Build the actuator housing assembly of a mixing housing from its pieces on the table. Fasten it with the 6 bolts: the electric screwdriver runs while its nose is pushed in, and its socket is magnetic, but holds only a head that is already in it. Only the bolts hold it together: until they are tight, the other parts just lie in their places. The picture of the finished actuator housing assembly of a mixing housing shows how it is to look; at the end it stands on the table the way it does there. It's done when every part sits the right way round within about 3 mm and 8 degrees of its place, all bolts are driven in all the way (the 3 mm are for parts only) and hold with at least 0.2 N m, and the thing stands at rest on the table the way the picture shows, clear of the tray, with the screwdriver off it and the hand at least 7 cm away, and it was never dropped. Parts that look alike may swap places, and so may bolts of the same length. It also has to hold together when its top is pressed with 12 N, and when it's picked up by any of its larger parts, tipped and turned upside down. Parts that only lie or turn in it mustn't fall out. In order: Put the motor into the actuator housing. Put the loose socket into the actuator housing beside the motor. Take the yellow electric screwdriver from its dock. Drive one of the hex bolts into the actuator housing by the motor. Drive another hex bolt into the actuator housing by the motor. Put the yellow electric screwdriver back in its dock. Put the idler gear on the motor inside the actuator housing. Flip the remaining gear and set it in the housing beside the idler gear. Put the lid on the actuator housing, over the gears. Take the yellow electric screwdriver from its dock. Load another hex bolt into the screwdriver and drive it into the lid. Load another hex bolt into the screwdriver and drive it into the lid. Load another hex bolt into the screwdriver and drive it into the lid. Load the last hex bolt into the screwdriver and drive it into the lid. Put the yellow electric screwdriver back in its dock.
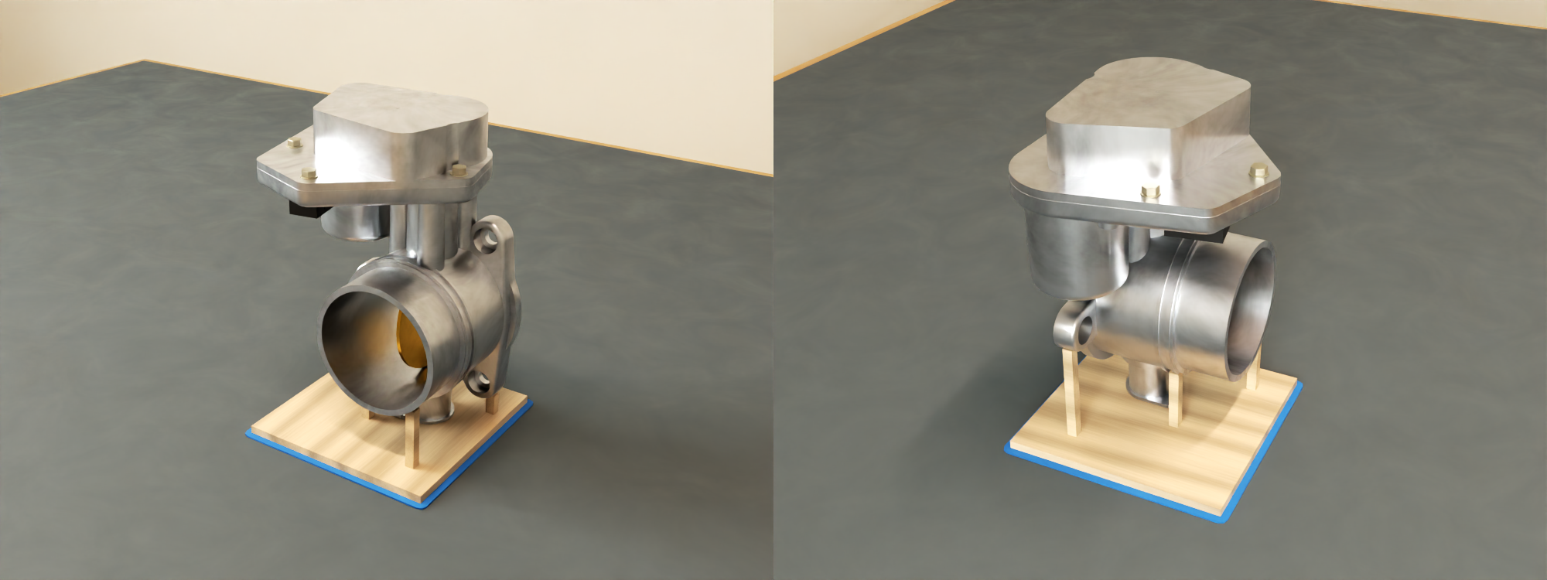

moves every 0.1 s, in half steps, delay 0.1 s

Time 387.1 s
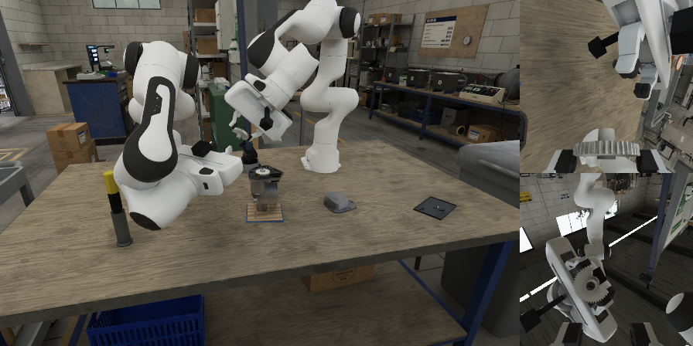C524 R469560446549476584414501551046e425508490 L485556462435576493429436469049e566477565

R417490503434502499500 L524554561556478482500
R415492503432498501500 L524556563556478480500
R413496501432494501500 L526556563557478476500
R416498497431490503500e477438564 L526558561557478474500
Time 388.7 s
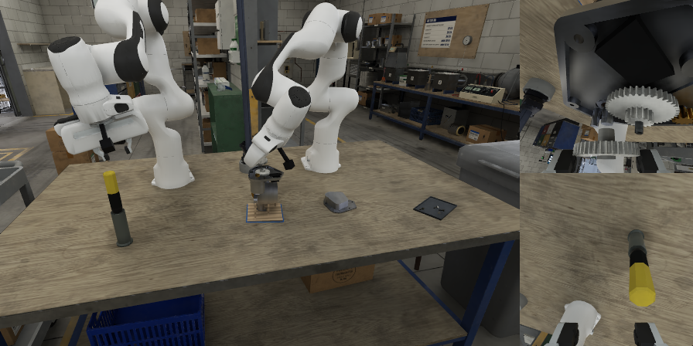C524 R397567444507599513412512455046e388473551 L497587490461580545443518419049e565481557

R472536499479486512500
R490528501
R500518502
hold
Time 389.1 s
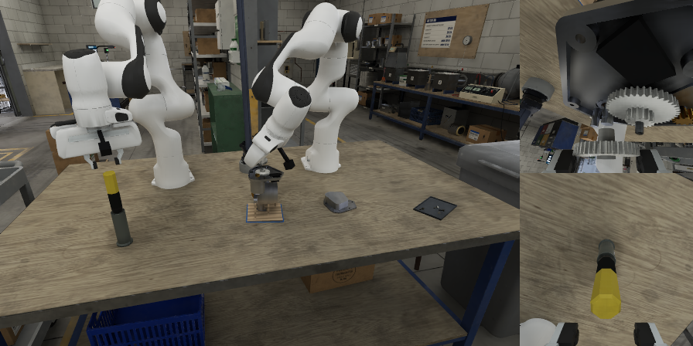C524 R392573444500600500416500446046e387473553 L497587490461580545444518419049e565481557

R500502500
hold
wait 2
L498500500
hold
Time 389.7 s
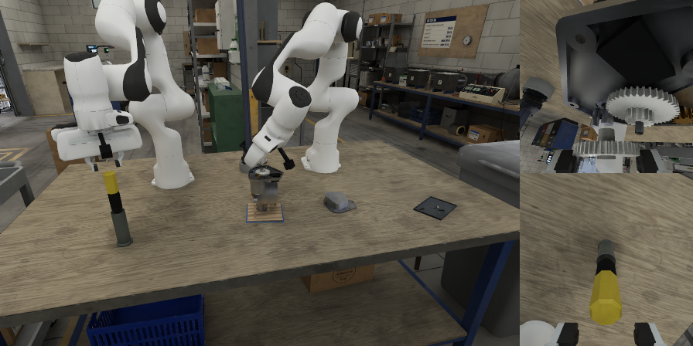C524 R392574444500600500415500447046e388473552 L497587490461580545444518419049e565481557

hold
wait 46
L500502498
L498504498
L500508500
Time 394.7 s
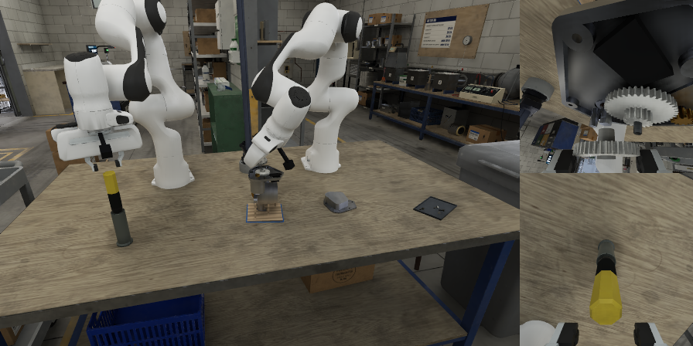C524 R392574444500600500415500447046e388473552 L497587490461580545444518419049e565481557

L500508502
L502506504
L502502504
L504502504
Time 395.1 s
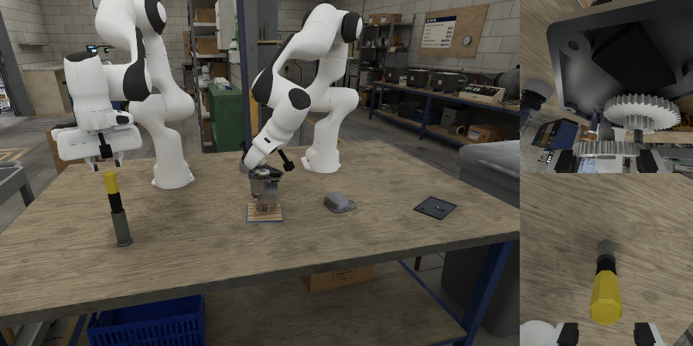C524 R392574444500600500415500447046e388473552 L497588490461580545444518419049e565481556

L504502504
L504502504498500502500
L504502504494500503500
L504502504487500507500
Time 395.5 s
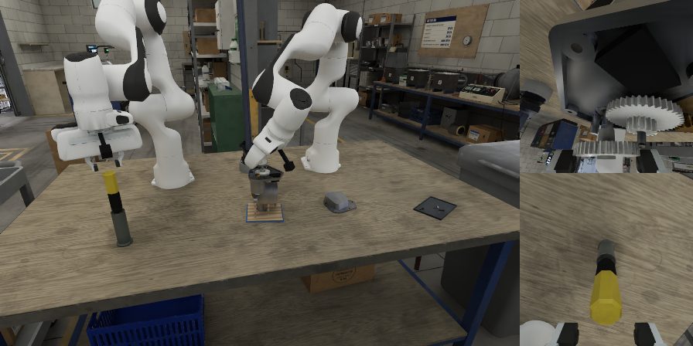C524 R392574444500600500415500447046e388473552 L497589491459581542444514418049e565480558

L504502502485500510500
L504502502487500511500
L502504502489500507500
hold
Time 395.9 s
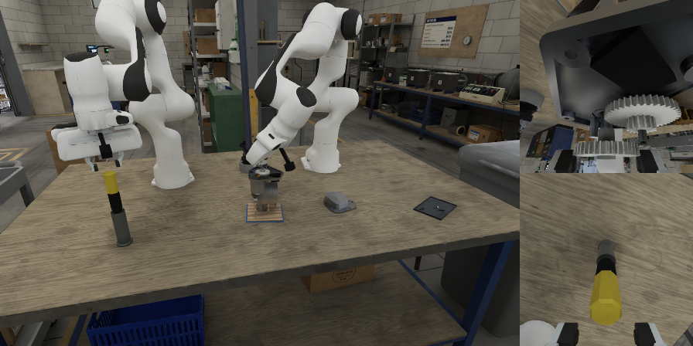C524 R392574444500600500415500447046e388473552 L497589491453582534443501418049e565479561

L500500500498500500500
hold
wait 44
L500506500
L500514502
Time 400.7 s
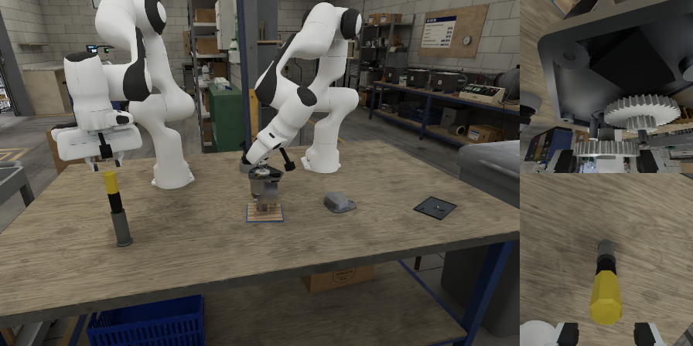C524 R392574444500600500415500447046e388473552 L497589491453582533443500418049e565478561

L500518502
L500514500
hold
hold
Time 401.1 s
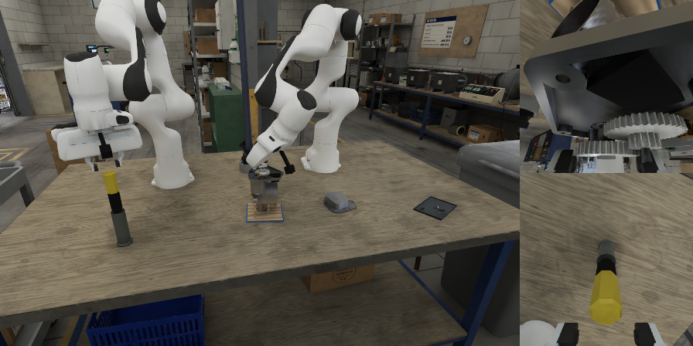C524 R392574444500600500415500447046e388473552 L497592491453582533443500418049e565479560

hold
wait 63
L500500500500500500514
L500500500500500500508
hold
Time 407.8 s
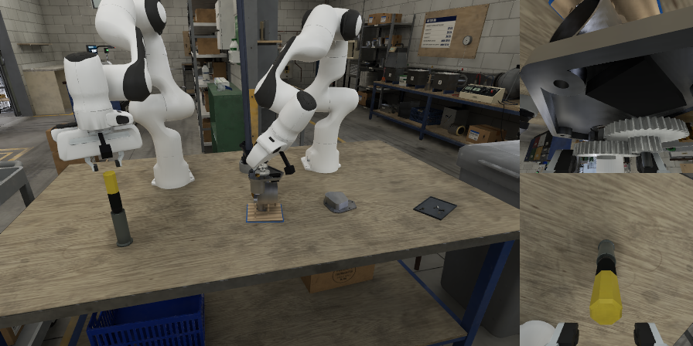C524 R392574444500600500415500447046e388473552 L497592491453582533443500418058e565479560

hold
hold
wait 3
L500496500
L500490500
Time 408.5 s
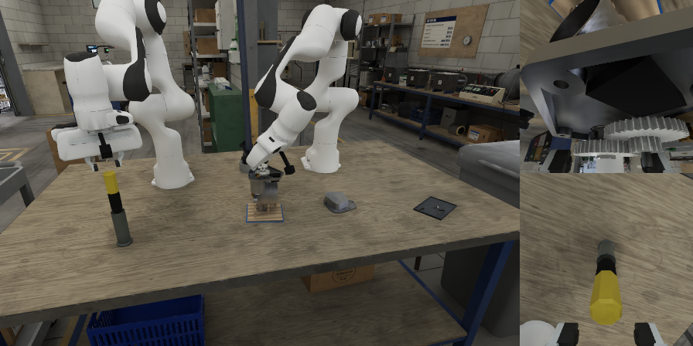C524 R392574444500600500415500447046e388473552 L497592491453582533443500418057e565479560

L506478501498502500500
L514466503496504500500
L532462503492508497523
L558470506487514493500
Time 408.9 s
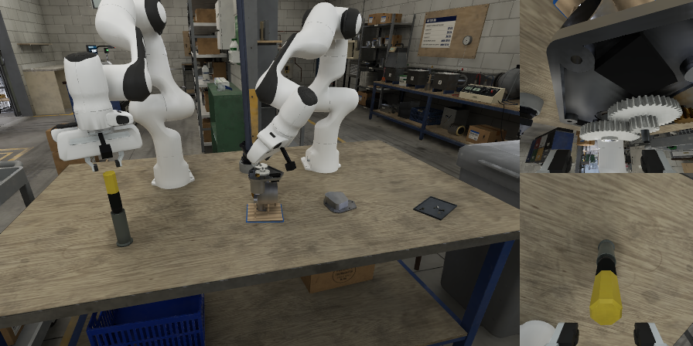C524 R392574444500600500415500447046e388473552 L499588492453582532442499418057e566478563

L584482507479520490500
L599496510475524487500
L605510511475526485500
L608520509477526486500
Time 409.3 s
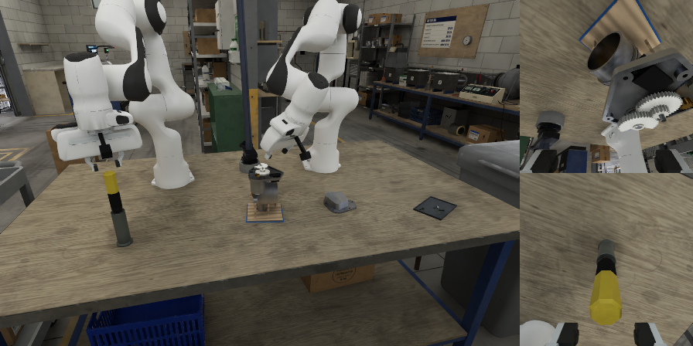C524 R392574444500600500415500447046e388473552 L518584493464590525430491429080e570473577

L606530509477526486500
L602540509480526484500
L598548508482526482500
L596554508482526482500
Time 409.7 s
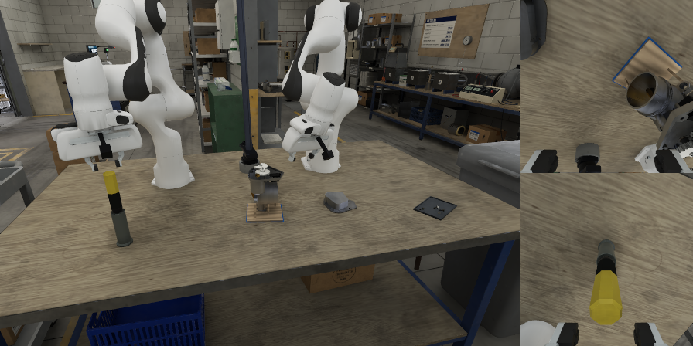C524 R392574444500600500415500447046e388473552 L540591495478596515416489446080e572473582

L592562509484524484500
L585568513486522484500
L581574512486522484500
L577580510486522484500
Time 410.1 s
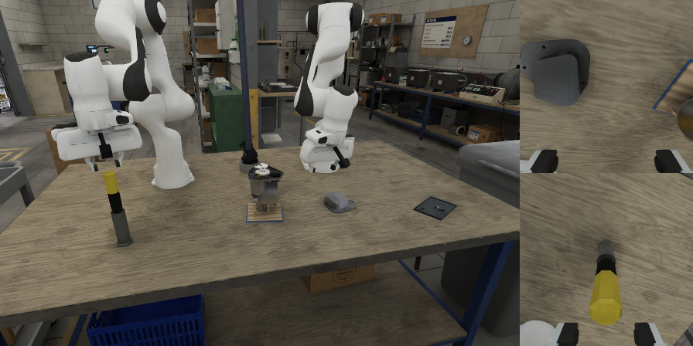C524 R392574444500600500415500447046e388473552 L558604497490599507407493463080e573473577

L565580509490518485500
L552574505491514489500
L534560504495508493500
L518542502496504496500
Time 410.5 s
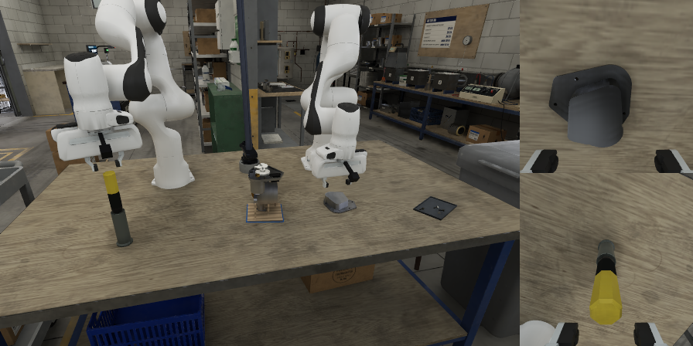C524 R392574444500600500415500447046e388473552 L570618498498600501403499475080e576476566

L506524501
hold
hold
hold
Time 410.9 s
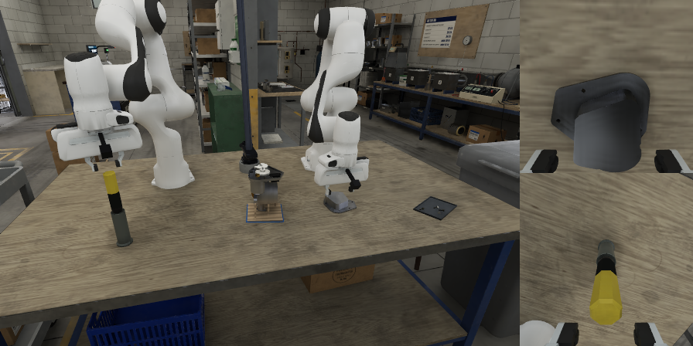C524 R392574444500600500415500447046e388473552 L573624498500600500403500477080e577479559

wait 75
L500506500
L500514502
L498524504
L498528502
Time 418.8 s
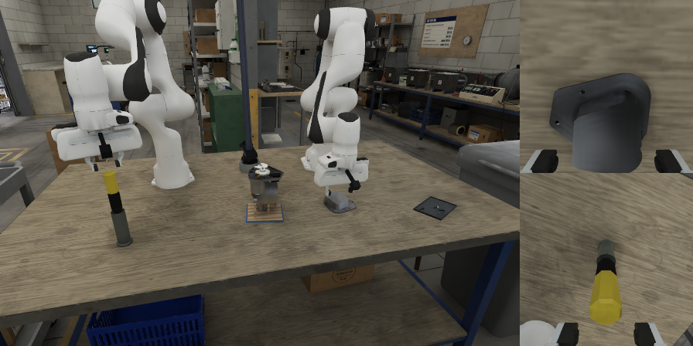C524 R392574444500600500415500447046e388473552 L573626499500600500403500477080e578480556

L500530502
L500530500
L500524500
L500516500
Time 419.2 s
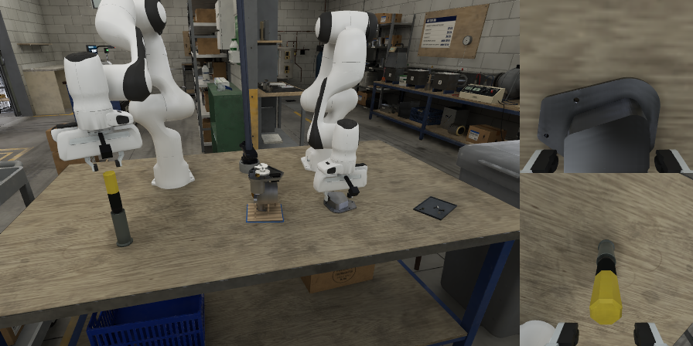C524 R392574444500600500415500447046e388473552 L572632499500600500403500477080e577484549

L500508500
L500504500
hold
L500500500500500500494
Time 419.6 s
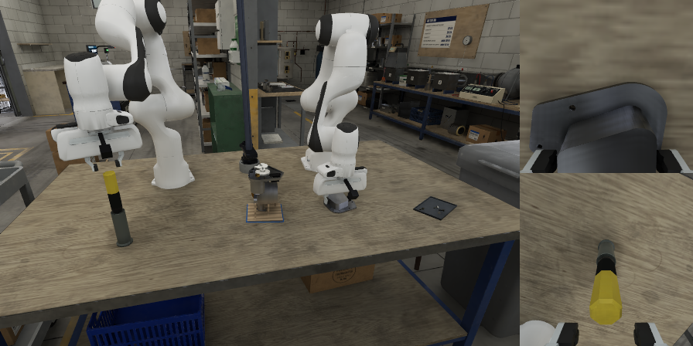C524 R392574444500600500415500447046e388473552 L572634499500600500403500477080e577485548

hold
hold
L500500500500500500494
hold
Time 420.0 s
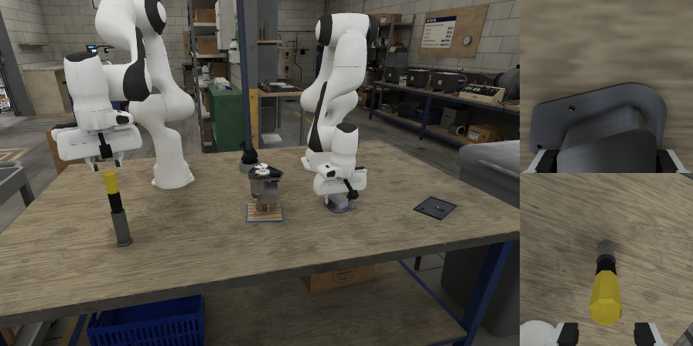C524 R392574444500600500415500447046e388473552 L572634499500600500403500477071e577485548

L500500500500500500494
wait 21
L500498500500500500490
L500494500
L500484500
L496468498
L489452493
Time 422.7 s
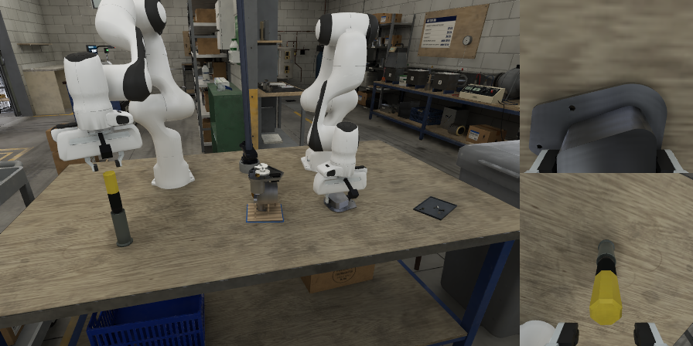C524 R392574444500600500415500447046e388473552 L572632499500600500403500477071e577484549

L474438481500502500500
L461428472502504500500
L449420467502506500500
L443416466500506500500
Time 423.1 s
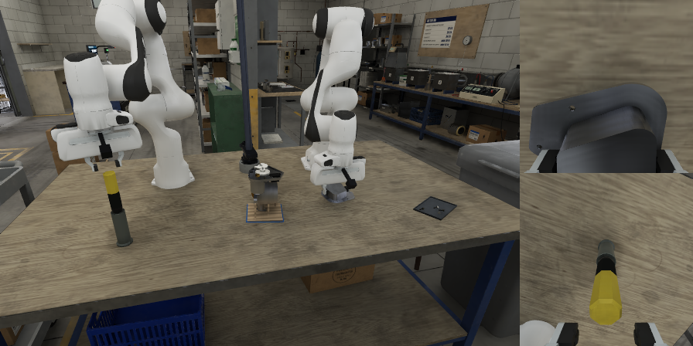C524 R392574444500600500415500447046e388473552 L566618495500600500402500479071e575476565

L439416466500506500500
L439420466500506500500
L439424466500506500500
L437426467500506502500
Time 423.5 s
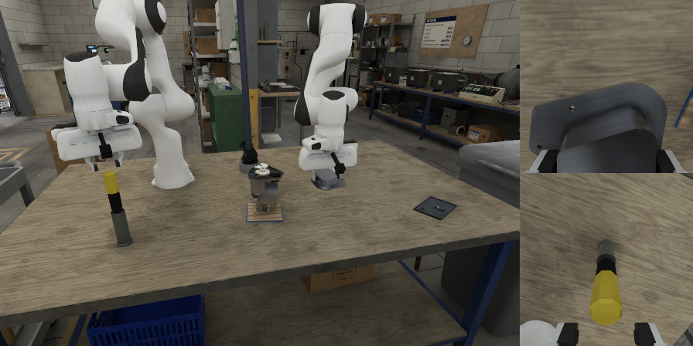C524 R392574444500600500415500447046e388473552 L554601488501600500402501483071e572474575

L433426469502506502500
L431428471502508500500
L426432474500508500500
L422440478500510500500
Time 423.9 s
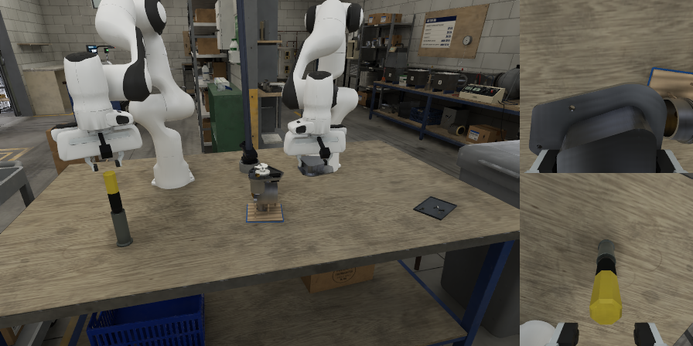C524 R392574444500600500415500447046e388473552 L539586481501600500401501488071e570473578

L415450485500510502500
L410462491500510502500
L406478498500512500500
L405498506500514500500
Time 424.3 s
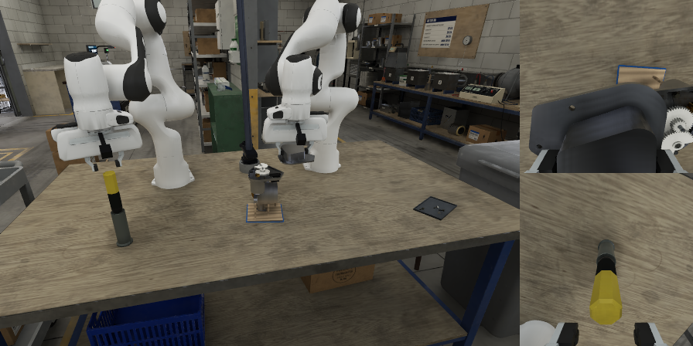C524 R392574444500600500415500447046e388473552 L523577479500600500400500494071e569474576

L414522515500512500500
L428538519500510502500
L450546515
L471540509498504502500
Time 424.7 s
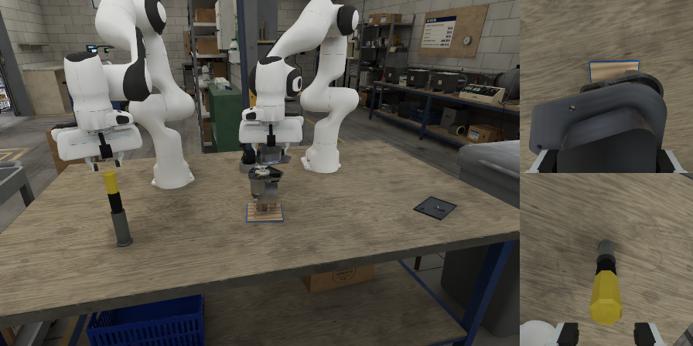C524 R392574444500600500415500447046e388473552 L503581482500600500400500503071e564476568

L489530505
L498520502
hold
hold
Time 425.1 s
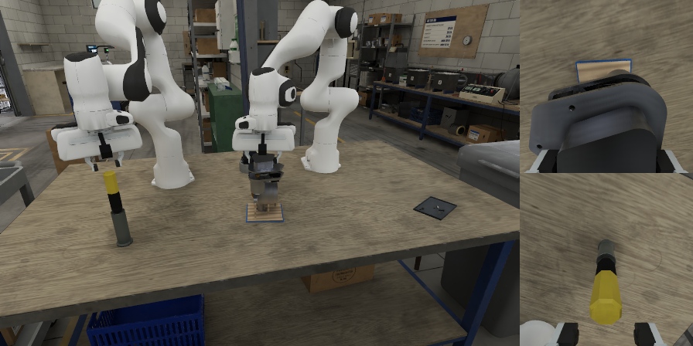C524 R392574444500600500415500447046e388473552 L501587483500600500400500504071e563477565

L500498498
hold
hold
hold
